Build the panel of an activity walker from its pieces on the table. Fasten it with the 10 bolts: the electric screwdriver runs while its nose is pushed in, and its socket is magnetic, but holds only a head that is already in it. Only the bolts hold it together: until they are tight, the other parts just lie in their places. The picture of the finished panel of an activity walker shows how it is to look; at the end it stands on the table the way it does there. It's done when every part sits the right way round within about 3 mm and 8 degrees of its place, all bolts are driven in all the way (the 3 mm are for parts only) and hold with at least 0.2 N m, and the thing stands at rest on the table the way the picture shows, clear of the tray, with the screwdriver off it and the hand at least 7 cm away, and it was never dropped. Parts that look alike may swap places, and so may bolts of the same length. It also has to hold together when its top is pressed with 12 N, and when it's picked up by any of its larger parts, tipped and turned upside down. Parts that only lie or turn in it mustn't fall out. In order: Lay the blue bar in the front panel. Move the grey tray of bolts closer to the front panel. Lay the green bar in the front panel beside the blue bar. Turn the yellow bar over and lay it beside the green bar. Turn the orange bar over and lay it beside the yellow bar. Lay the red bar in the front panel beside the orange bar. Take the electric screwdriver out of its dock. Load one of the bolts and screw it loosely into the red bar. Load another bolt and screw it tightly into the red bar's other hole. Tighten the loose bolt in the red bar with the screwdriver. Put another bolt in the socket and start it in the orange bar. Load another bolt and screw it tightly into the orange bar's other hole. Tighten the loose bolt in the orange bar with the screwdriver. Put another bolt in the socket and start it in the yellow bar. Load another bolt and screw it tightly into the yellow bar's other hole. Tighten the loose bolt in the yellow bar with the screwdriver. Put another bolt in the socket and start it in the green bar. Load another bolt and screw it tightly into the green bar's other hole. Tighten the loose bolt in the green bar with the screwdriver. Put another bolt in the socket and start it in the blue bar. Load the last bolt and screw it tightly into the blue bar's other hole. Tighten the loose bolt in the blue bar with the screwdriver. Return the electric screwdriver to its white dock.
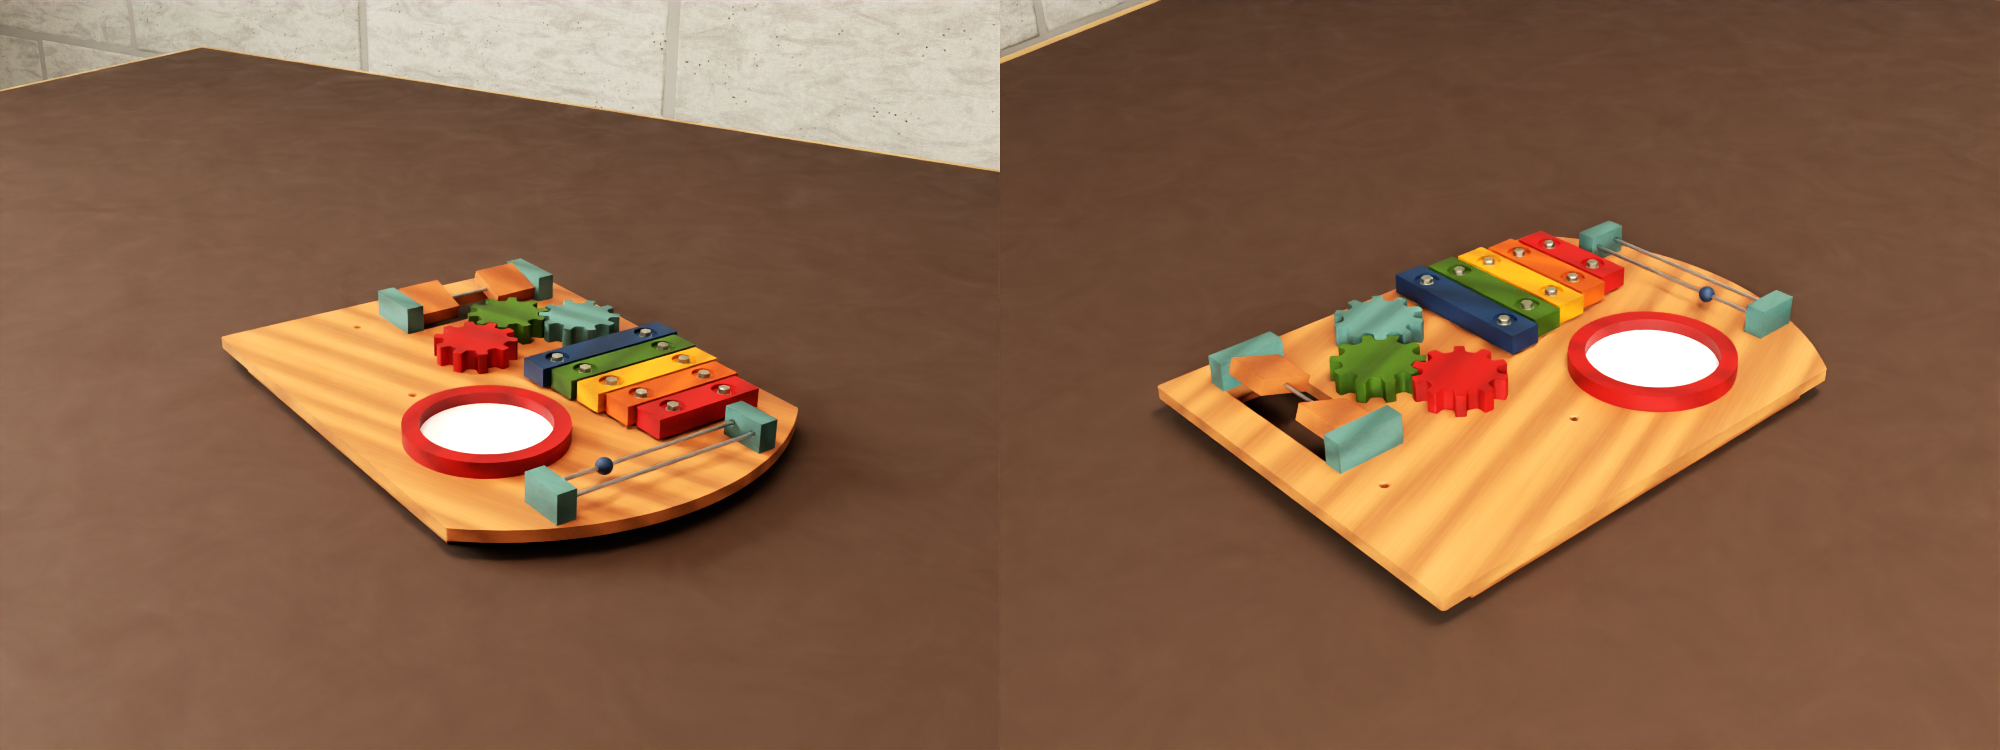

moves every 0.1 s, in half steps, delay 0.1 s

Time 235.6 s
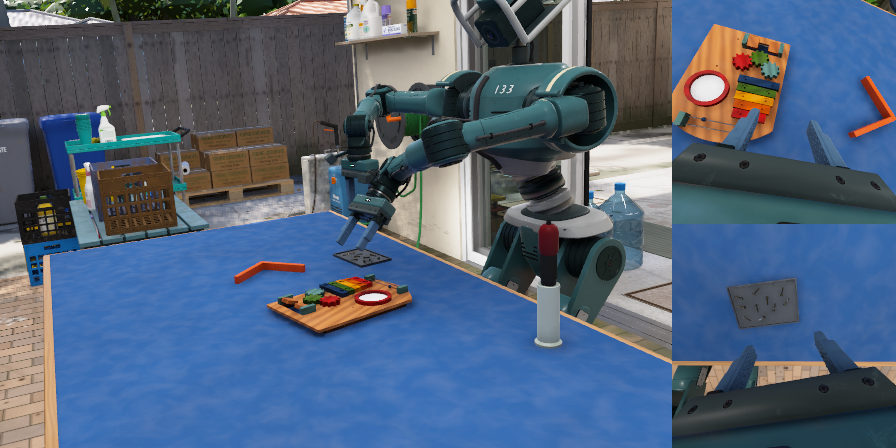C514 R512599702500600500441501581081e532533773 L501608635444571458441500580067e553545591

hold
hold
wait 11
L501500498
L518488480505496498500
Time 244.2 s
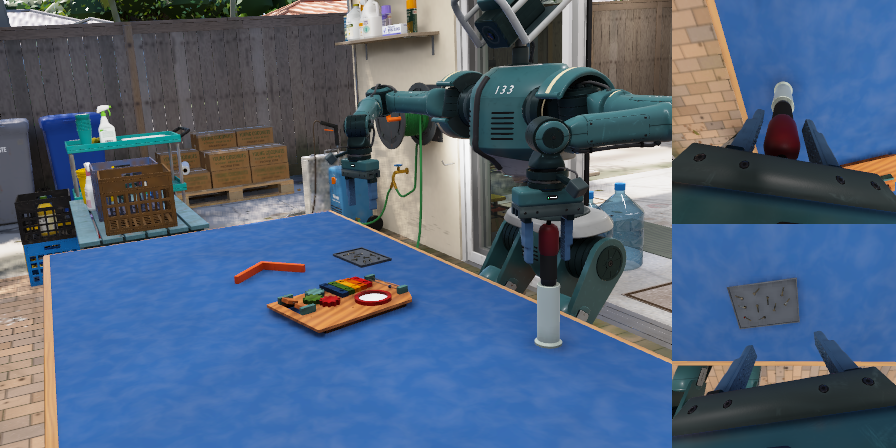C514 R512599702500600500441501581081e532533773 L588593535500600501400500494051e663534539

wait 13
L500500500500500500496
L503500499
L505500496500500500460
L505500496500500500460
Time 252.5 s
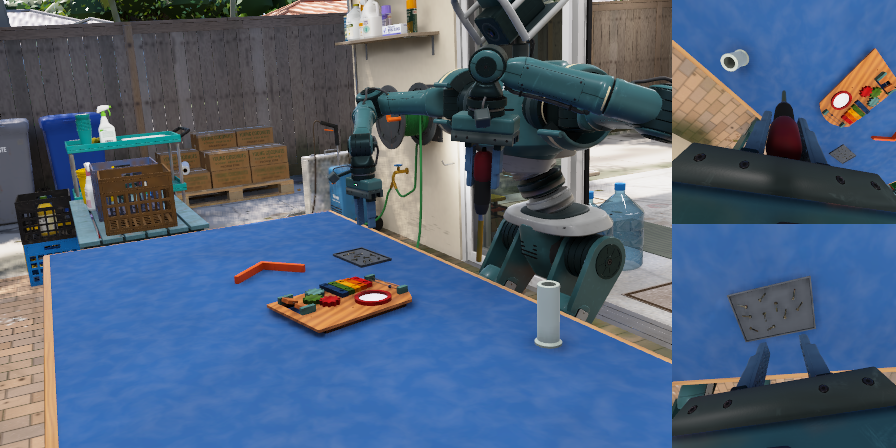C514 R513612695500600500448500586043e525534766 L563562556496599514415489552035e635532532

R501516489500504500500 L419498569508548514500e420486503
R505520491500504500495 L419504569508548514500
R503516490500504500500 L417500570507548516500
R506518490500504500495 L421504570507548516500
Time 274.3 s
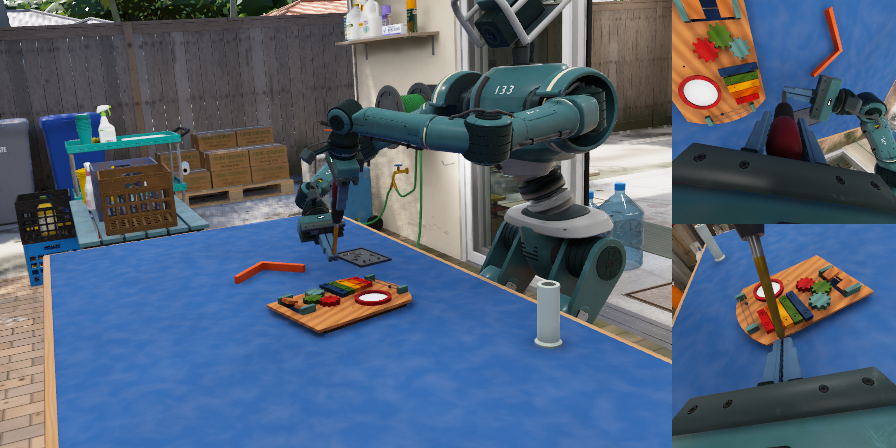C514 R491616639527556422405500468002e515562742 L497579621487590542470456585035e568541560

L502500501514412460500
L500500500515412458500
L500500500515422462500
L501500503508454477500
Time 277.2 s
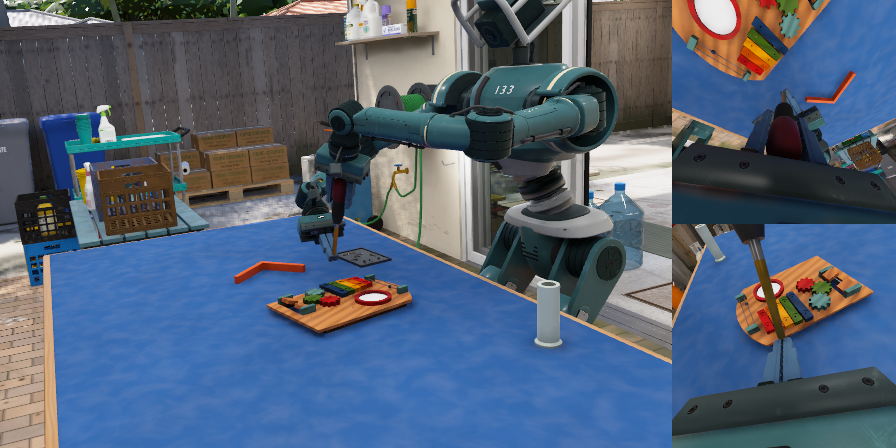C514 R491616639527556421405500468005e515562742 L498579622487590542413469538035e568539560

L500498500
L501492498
L502482492499500502500
L508474486493504501500
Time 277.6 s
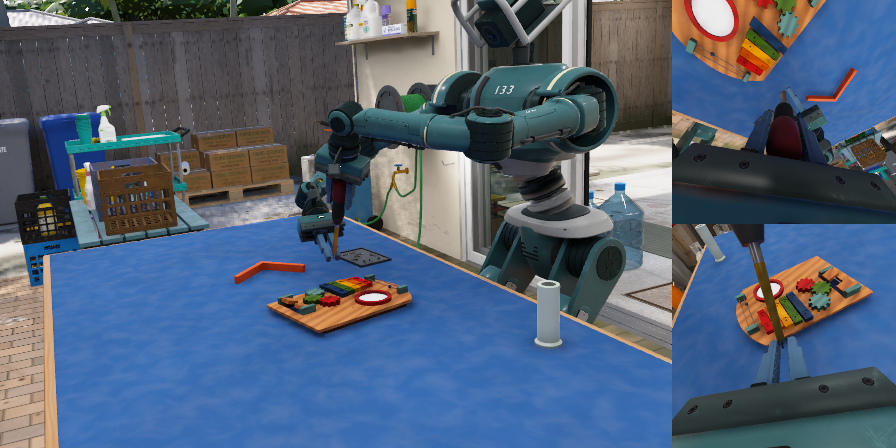C514 R491616639527556421405500468013e515562742 L498579622487590543414469539035e568539559

L520478486479514500500
L531488490467524497500
L536500493459528495500
L536508493457530494500
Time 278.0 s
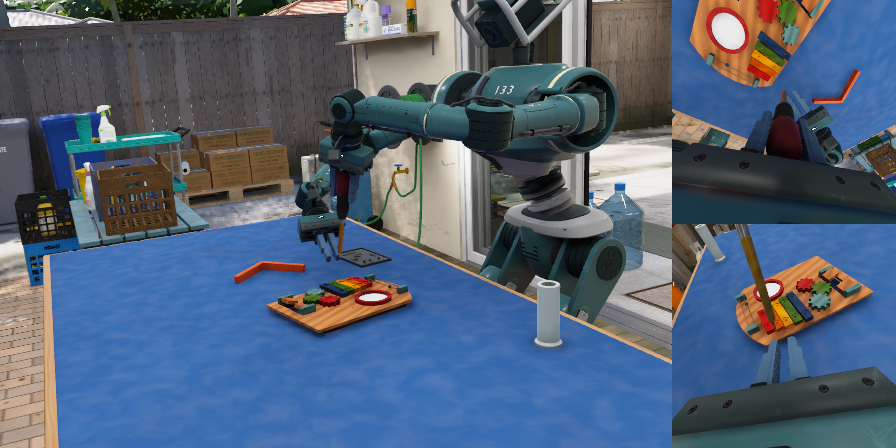C514 R491616639527556421405500468013e515562742 L501575619491594531417475551035e567534560

L536514493458530492500
L531518494465526492500
L520524497481516494500
L507524499492506498500
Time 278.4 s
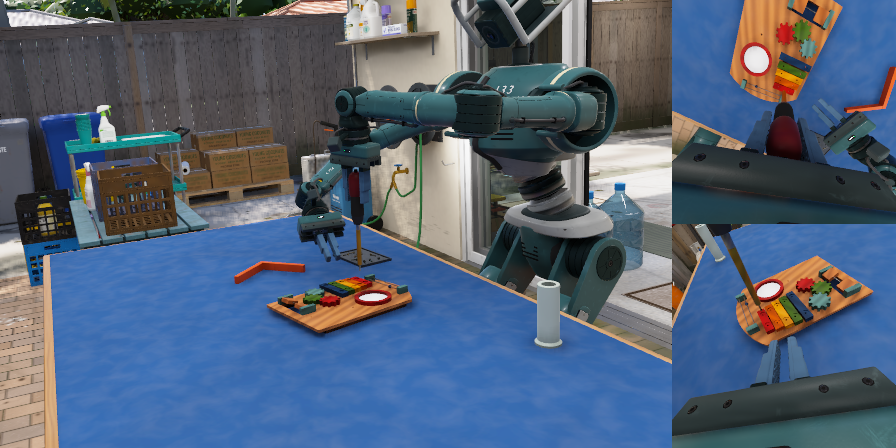C514 R491616639527556421405500468013e515562742 L508578618499600504429497571035e564529565

L501514498
L500502500500500500500
L500498500
hold
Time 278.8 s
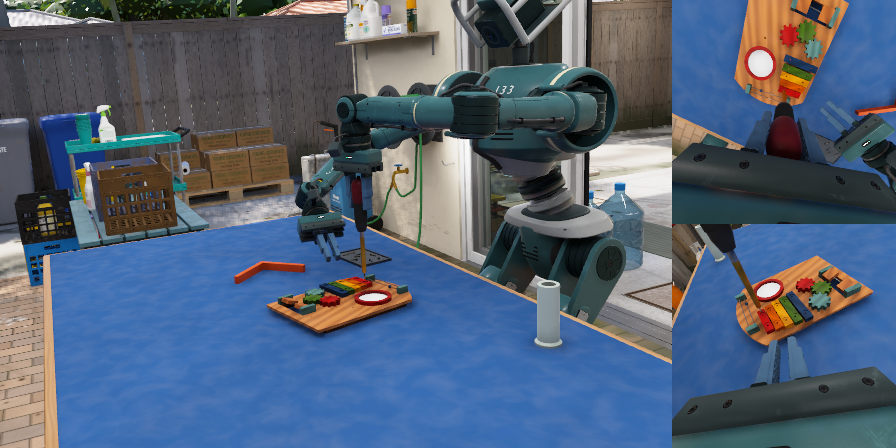C514 R491616639527556421405500468013e515562742 L509582618501600500431500573035e563530566

hold
hold
hold
hold
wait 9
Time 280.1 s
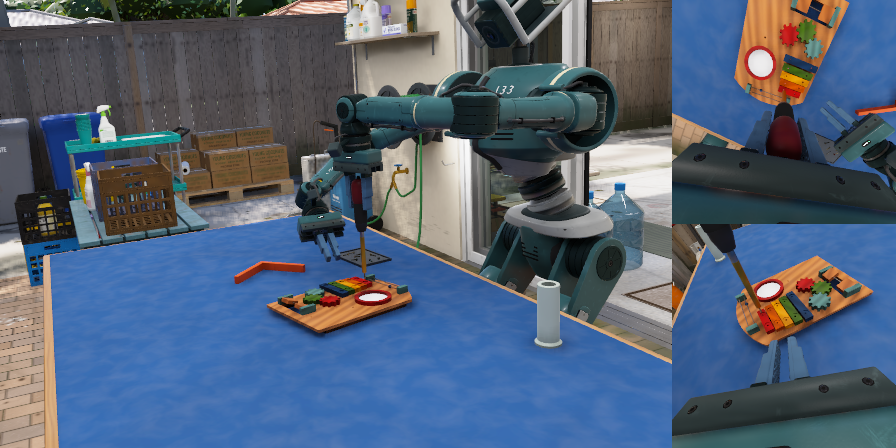C514 R491616639527556421405500468013e515562742 L509582617501600500431500573035e563530566

hold
hold
hold
hold
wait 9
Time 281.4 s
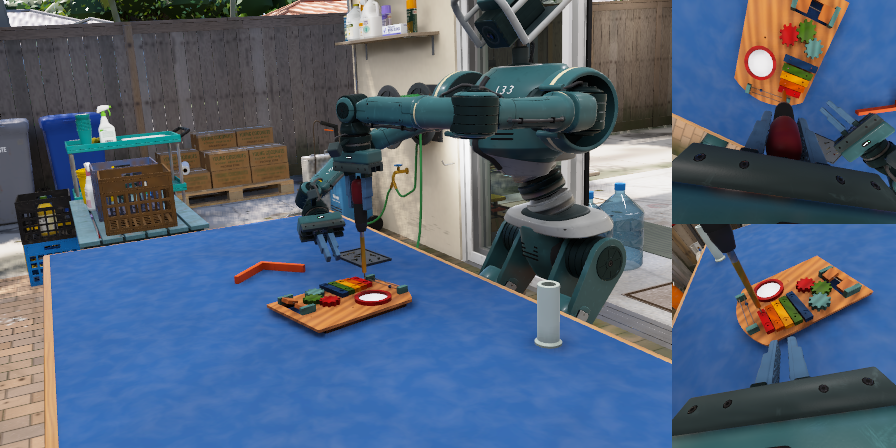C514 R491616639527556421405500468013e515562742 L509582617501600500431500573035e563530566

hold
hold
hold
hold
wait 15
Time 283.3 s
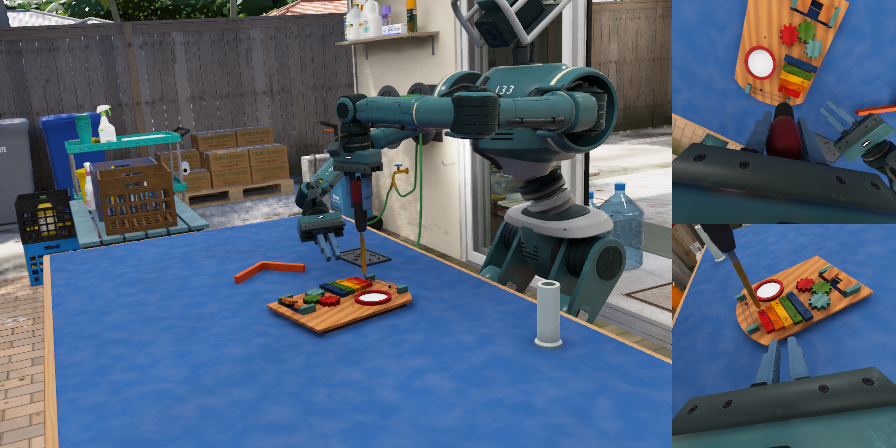C514 R491616639527556421405500468013e515562742 L509582617501600500431500573035e563530566

hold
hold
hold
hold
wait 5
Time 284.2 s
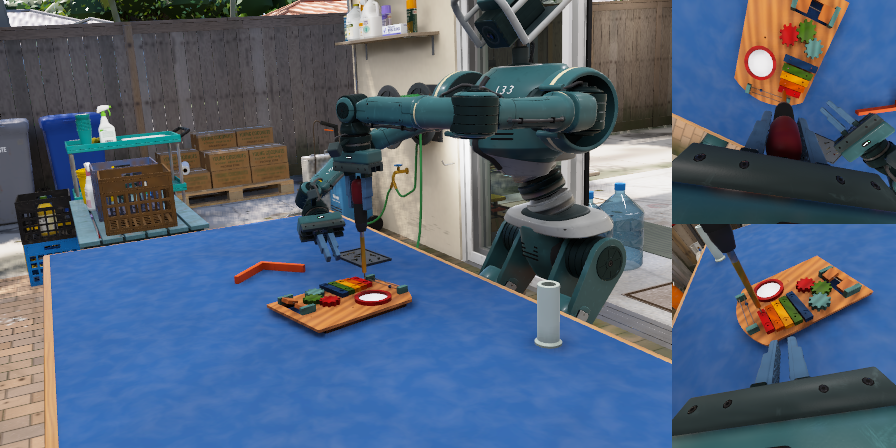C514 R491616639527556421405500468013e515562742 L509582617501600500431500573035e563530566

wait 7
L502502501
L503506499
L503506499
hold
hold
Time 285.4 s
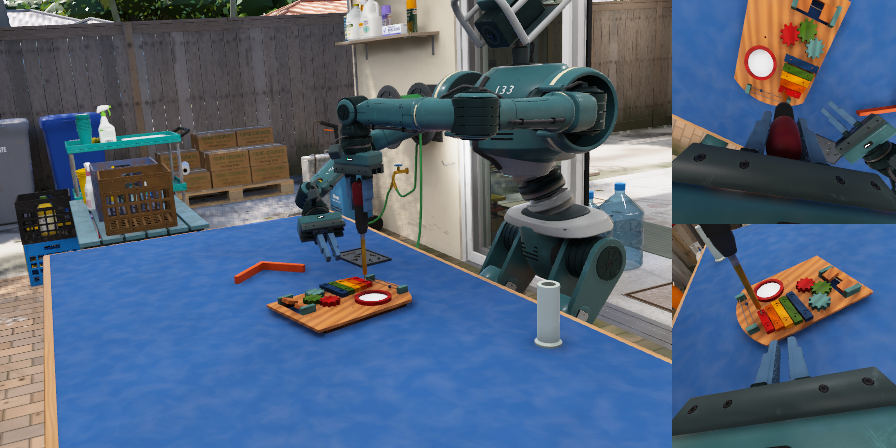C514 R491616639527556421405500468013e515562742 L510583617501600500431500573035e563530566

L500498500
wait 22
L500500500
L500502500
L500502500
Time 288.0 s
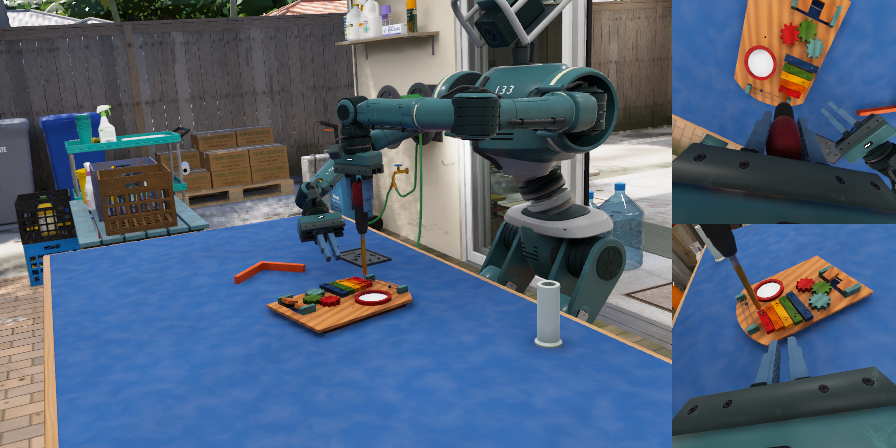C514 R491616639527556421405500468013e515562742 L510583617501600500431500573035e563530566

L500502500
L500504500
L500504500
L500502500
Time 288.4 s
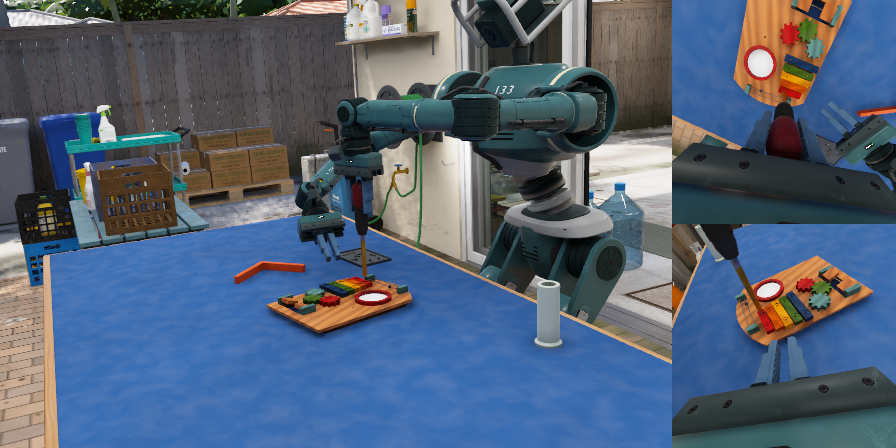C514 R491616639527556421405500468013e515562742 L510584617501600500431500573035e563531566

L500502500
L500502500
L499502502
L499502502
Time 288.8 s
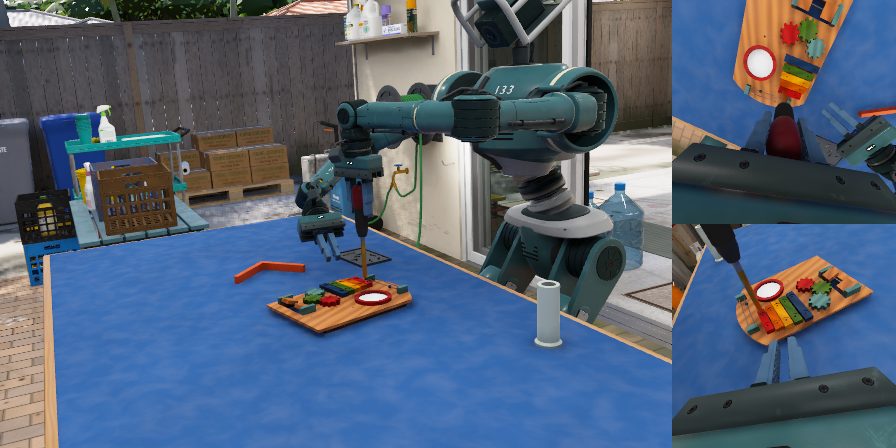C514 R491616639527556421405500468013e515562742 L510585617501600500431500573035e563531566

L502504501
L500504500
L500502500
L500502500
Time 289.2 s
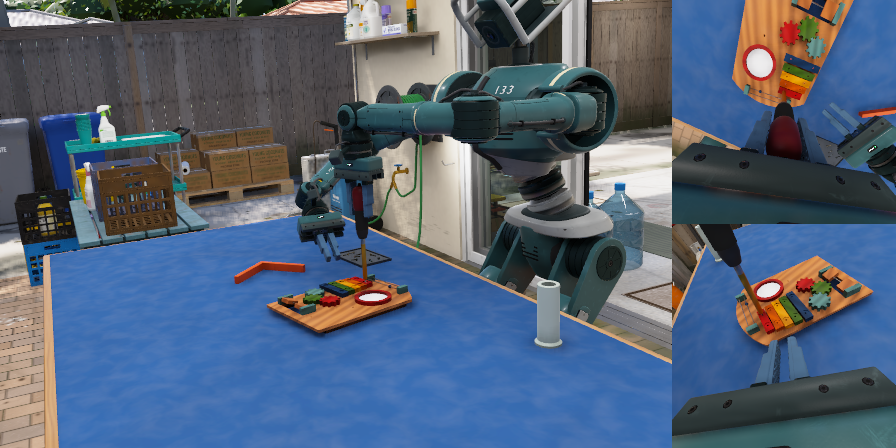C514 R491616639527556421405500468013e515562742 L510586618501600501431500573035e563532566

L500502500
L500502500
L500504500
hold
L500502500
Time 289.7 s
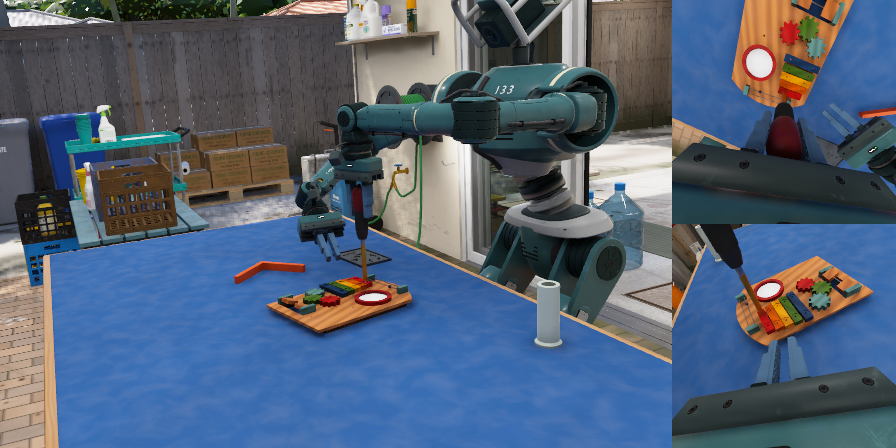C514 R491616639527556421405500468013e515562742 L509586618501600500431500573035e563532566

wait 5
Le500512500
Re497494498
hold
hold
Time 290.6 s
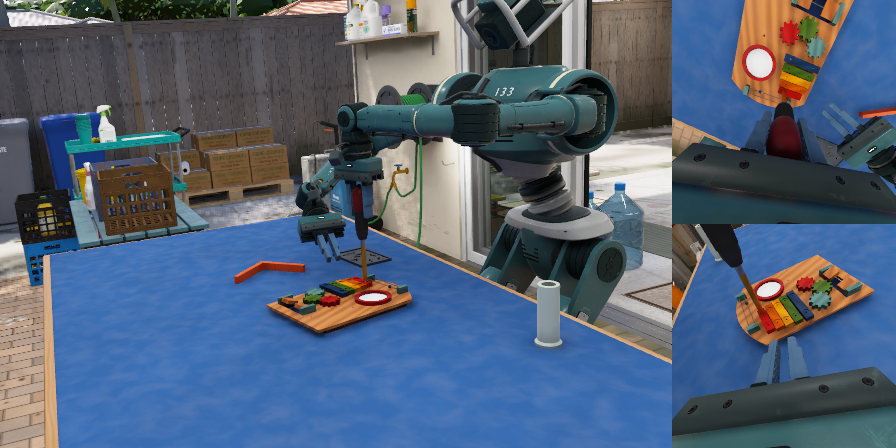C514 R491616639527556421405500468013e515562742 L509586618501600500431500573035e563533566

hold
hold
hold
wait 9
R500500496500500500503
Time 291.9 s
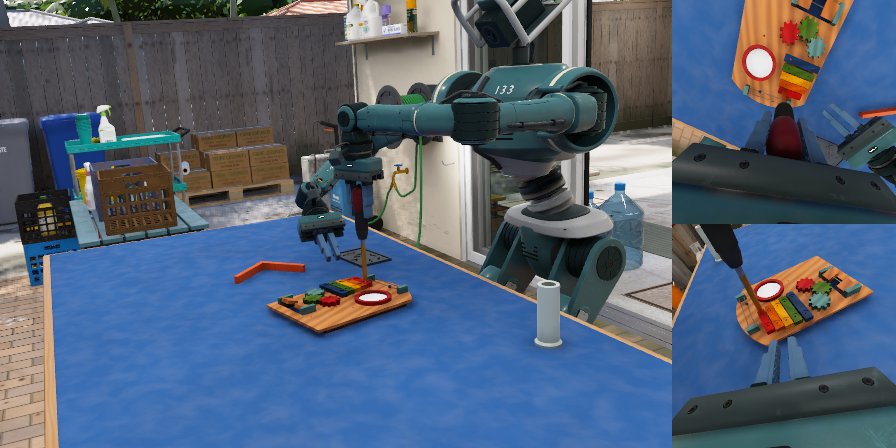C514 R491616639527556421405500468013e515561742 L509586618501600500431500573035e563532566

R495500484 L500506500
R488500468500500500495 L500510500
R481498452 L500510500
R478496442502500501500 L500508500
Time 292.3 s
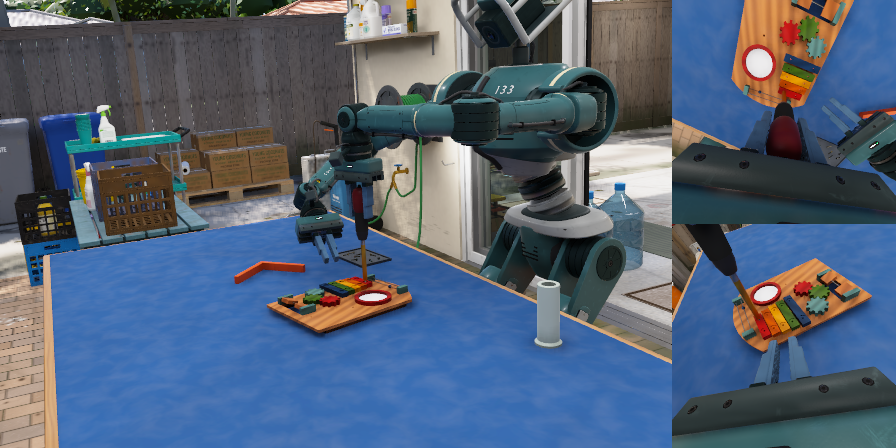C514 R490616634527556421405500468010e514562739 L510587618501600500431500573035e563533566

R476498436 L500508500
R474498432
R476498433
R477500434502500501500 L501508498
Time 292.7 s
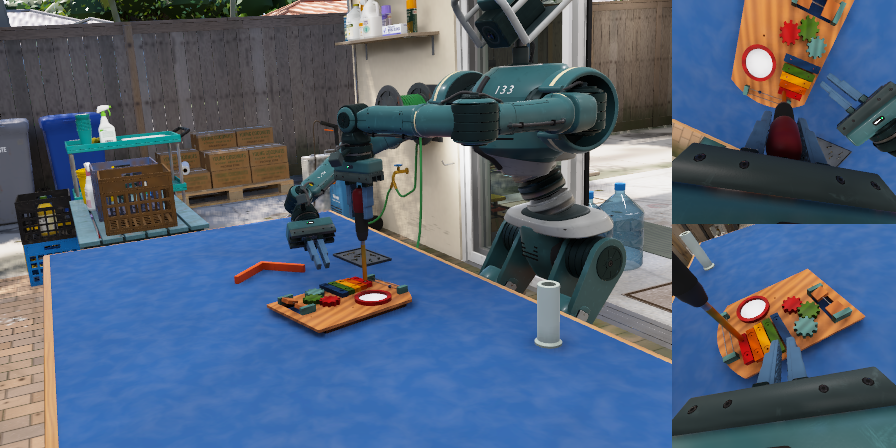C514 R485615621527556422405500468009e511563725 L509587618501600500431500573035e563533566

R481508441502500501503
R483516449502500501503
R486526464500502500496
R491530476500502500500
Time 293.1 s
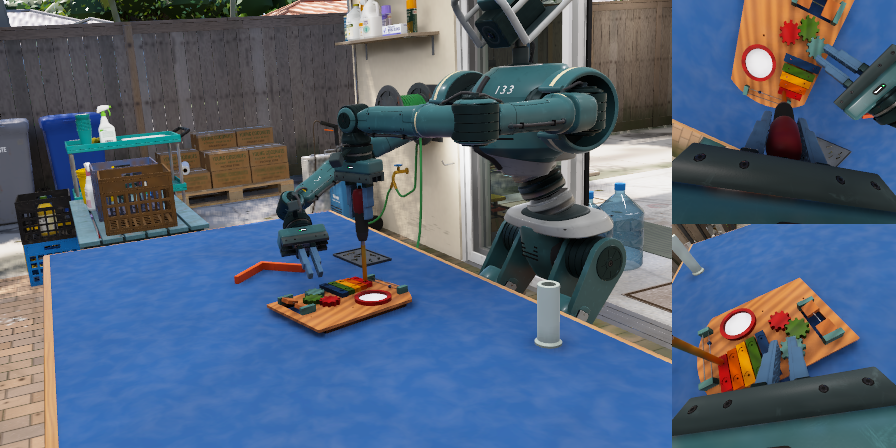C514 R481617609527557423405500467012e510564710 L510587617501600501431500573035e563533566

R494528487 L500508500
R496520491
R498516496
R498512499
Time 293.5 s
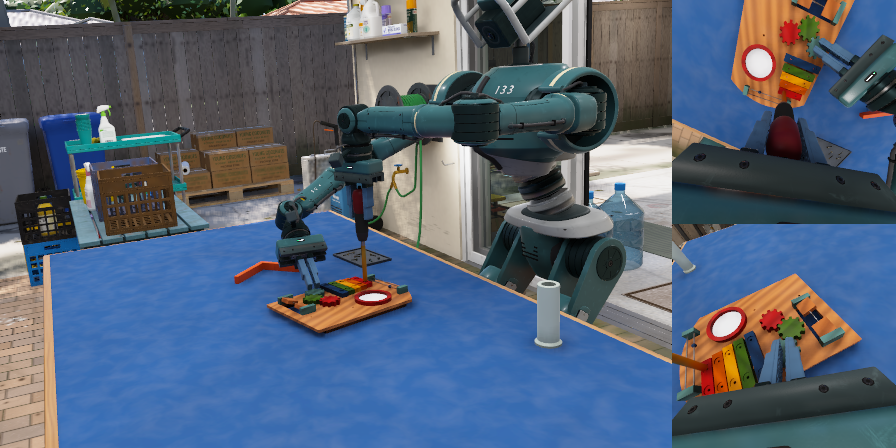C514 R480622606526557422405500468006e512567703 L510587617501600501431500573035e563533566

R497510501
R500512500
R500516500
R500518500
